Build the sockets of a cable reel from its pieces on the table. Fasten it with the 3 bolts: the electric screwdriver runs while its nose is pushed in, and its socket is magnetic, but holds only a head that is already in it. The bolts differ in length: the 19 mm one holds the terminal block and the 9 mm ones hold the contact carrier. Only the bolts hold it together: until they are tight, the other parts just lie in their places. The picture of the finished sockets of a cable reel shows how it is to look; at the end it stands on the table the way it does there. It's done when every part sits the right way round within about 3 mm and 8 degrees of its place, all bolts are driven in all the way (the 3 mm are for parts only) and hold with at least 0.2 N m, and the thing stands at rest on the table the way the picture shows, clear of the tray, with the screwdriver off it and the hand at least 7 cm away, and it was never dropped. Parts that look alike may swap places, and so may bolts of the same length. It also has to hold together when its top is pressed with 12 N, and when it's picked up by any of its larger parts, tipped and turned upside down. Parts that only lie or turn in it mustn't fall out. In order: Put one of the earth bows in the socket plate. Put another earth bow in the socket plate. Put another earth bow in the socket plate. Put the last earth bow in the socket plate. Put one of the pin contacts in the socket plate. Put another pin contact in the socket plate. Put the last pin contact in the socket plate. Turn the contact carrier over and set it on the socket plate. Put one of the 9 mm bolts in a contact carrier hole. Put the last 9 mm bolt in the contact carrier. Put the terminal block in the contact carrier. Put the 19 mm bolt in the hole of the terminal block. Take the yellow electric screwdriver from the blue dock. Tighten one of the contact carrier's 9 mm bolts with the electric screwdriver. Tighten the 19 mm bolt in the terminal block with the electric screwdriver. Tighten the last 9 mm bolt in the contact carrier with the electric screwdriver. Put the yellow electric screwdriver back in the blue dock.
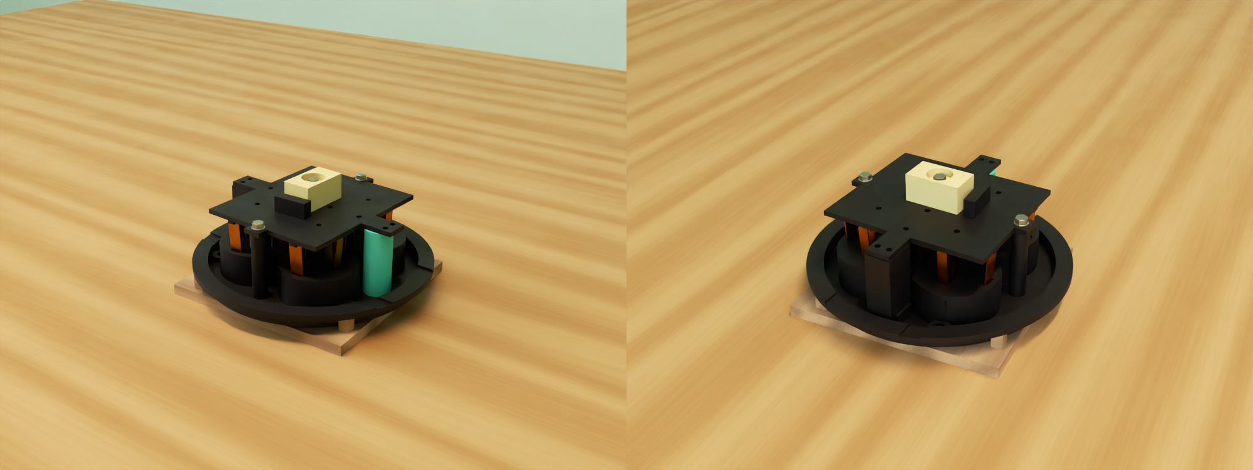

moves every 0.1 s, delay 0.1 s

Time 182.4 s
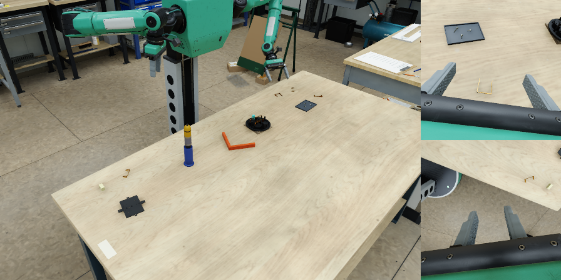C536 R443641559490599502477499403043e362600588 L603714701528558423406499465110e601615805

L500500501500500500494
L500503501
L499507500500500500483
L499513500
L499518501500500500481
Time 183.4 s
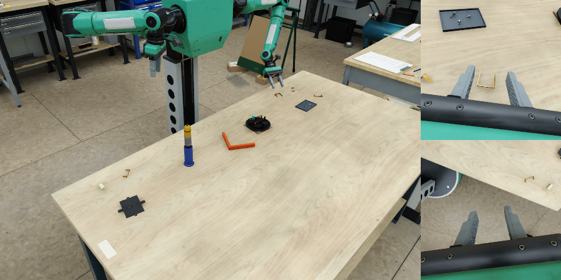C536 R443641559490599502477499403043e362600588 L603728701528558423406499465044e607623798

L500508501
L500503501
hold
hold
hold
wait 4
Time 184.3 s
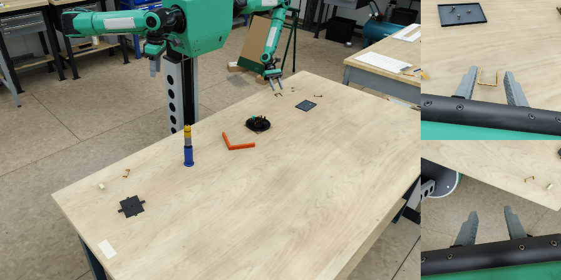C536 R443641559490599502477499403043e362600588 L603731701528558423406499465044e609626796

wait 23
L499500501
L499501501
L499503501
L500504501
L500505501500499500500
L500506501
L500506501
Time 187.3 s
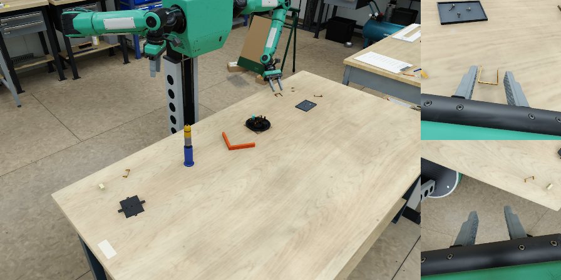C536 R443641559490599502477499403043e362600588 L603733701528558423406499465044e609627795

L500505501
L500505501500499500500
L499505501
L499505500
L500504500
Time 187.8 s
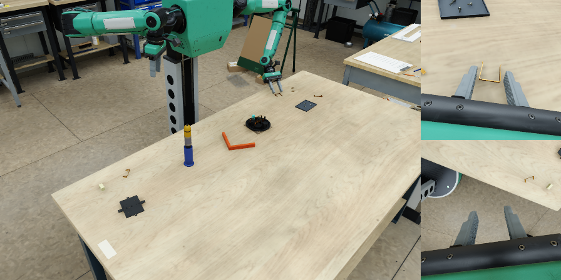C536 R443641559490599502477499403043e362600588 L603736701529558424407499464044e610629793

L500503501
hold
L499501501
L500502500
L500502500
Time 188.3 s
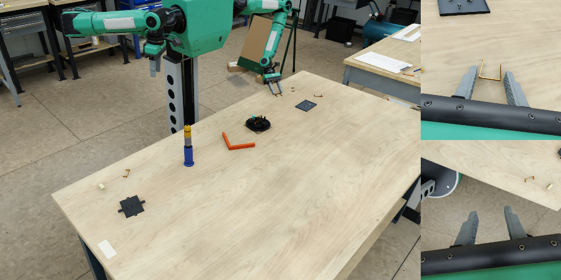C536 R443641559490599502477499403043e362600588 L603738701529558424407499464044e611631792

hold
L499499500
hold
hold
L500500501
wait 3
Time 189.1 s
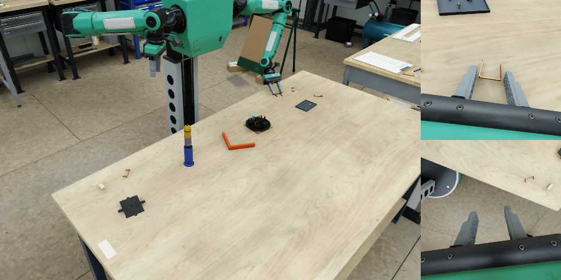C536 R443641559490599502477499403043e362600588 L603738701529558424407500464044e611631792

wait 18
L500499501500500500493
hold
L499499500500499500500
L499500500
hold
hold
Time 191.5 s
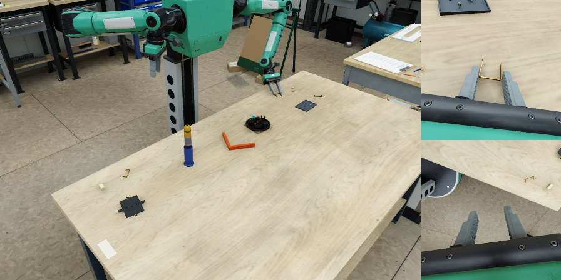C536 R443641559490599502477499403043e362600588 L603738701530558424407500463037e611631792

L500499501500500500497
hold
L500499500500500500489
hold
hold
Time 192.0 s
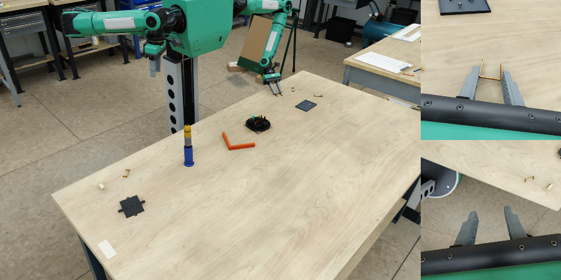C536 R443641559490599502477499403043e362600588 L603738701530558424407500463035e611631792

L499500501
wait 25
L499497500
L499492499
L500484499
L500477501
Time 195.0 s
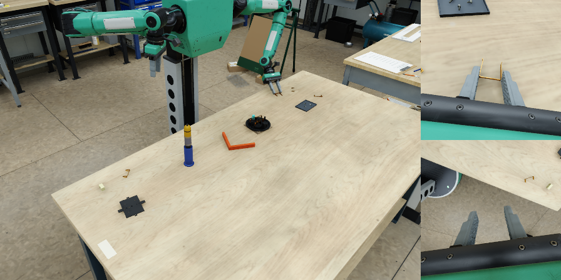C536 R443641559490599502477499403043e362600588 L603736701530558424407500463035e611630792

L499473502
L499470501
L500469501
L500468501
L500468501
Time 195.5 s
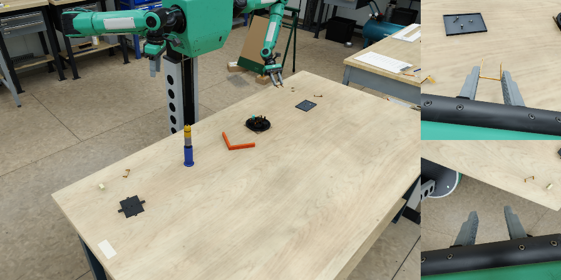C536 R443641559490599502477499403043e362600588 L603721701530558424407500463035e606620800

L499470500
L499476500
L500483500
L500490500
hold
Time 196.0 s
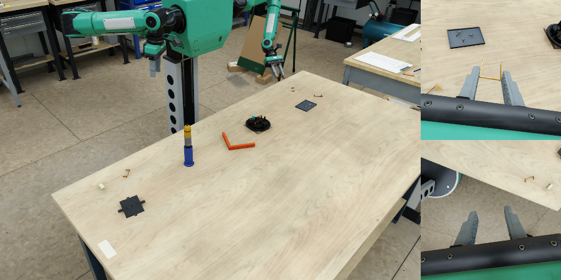C536 R443641559490599502477499403043e362600588 L603709701530558424407500463035e599611807

hold
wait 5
B500496500
B500485500
B500471500
B500457500
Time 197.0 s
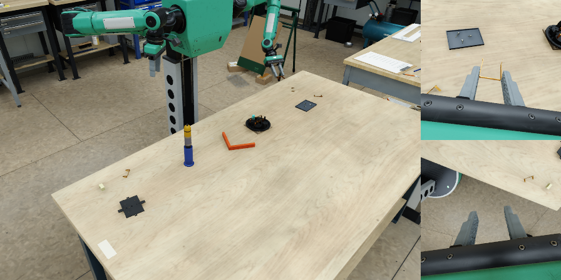C536 R442640558489599501477499403043e360600586 L602709700530558424407499463035e597611805

B500448500
B500441500
B500439500
B500440500
B500448500
